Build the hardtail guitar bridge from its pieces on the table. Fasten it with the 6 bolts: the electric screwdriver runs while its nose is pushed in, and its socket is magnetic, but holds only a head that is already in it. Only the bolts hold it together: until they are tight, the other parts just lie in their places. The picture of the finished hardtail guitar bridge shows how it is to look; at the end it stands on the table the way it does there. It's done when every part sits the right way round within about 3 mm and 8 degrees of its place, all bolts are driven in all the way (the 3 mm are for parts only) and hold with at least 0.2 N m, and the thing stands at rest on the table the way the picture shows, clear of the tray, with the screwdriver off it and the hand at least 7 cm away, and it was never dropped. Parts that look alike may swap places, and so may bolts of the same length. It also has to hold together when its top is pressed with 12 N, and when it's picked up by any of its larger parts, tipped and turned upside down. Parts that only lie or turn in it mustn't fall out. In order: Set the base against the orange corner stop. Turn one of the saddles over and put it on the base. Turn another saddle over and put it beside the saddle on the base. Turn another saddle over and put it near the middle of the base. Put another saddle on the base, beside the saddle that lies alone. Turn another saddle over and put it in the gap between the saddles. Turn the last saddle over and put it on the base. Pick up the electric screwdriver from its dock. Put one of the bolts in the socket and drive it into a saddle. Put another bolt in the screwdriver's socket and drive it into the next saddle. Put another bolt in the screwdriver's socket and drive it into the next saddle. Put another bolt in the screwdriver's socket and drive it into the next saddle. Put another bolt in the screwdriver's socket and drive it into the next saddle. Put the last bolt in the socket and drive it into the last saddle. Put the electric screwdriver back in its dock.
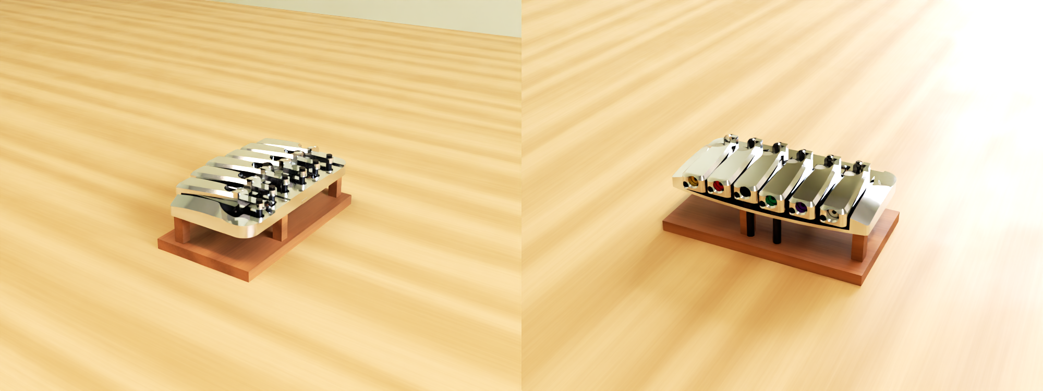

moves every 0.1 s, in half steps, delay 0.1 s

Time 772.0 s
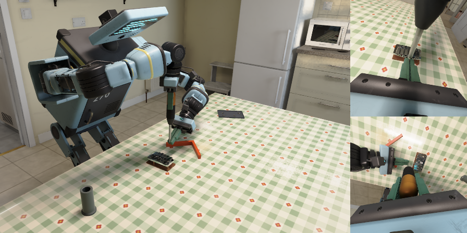C524 R497610509499600500490500400034e436571466 L497651510453548426415500553002e529624628

L502496502
L502496500
L500496500
L500496500
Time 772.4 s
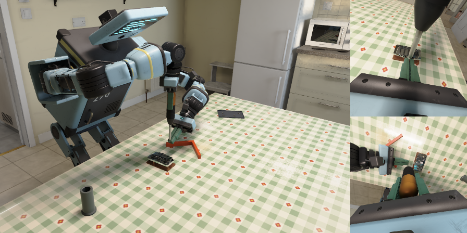C524 R497610509499600500490500400034e436571466 L497651510453548426415500553002e529623628

L500496500
R500498500 L500500500
L500500500
hold
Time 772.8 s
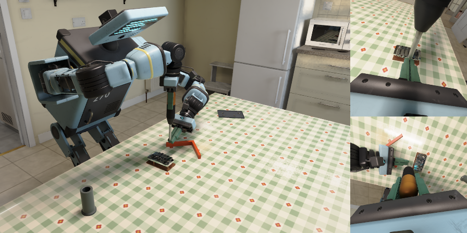C524 R497610509499600500490500400034e436571466 L497651510453548426415500553002e529623628

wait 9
R500500500
R502500500
R502498502
hold
R499498504
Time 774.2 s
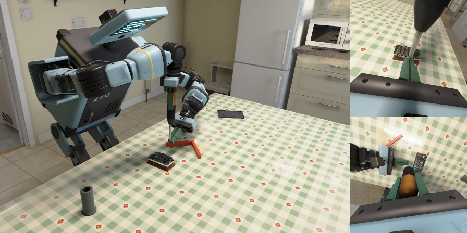C524 R498610509499600500490500400034e437571466 L498651510453548426415500553002e529623628

R498500502
R496500501
hold
R498498498
